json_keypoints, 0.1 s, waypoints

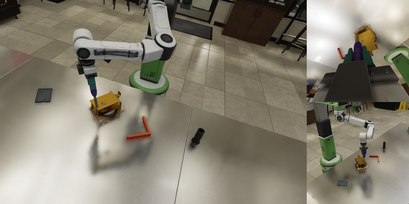R 793 -112 240, -4 9 -99, -74 -67 -3, 30. Base. Camera 1426 272 846, -73 -9 -68, -28 95 17
{"arm": {"points": [797.5, -123.2, 359.7, 811.0, -95.4, 241.2, 774.0, -128.5, 239.6]}, "base": [0.0, 0.0, 0.000]}

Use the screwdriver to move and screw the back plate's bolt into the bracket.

{"arm": {"points": [797.5, -123.3, 357.7, 800.8, -105.5, 238.6, 784.2, -118.3, 238.1]}, "base": [-0.2, 0.1, 0.000]}
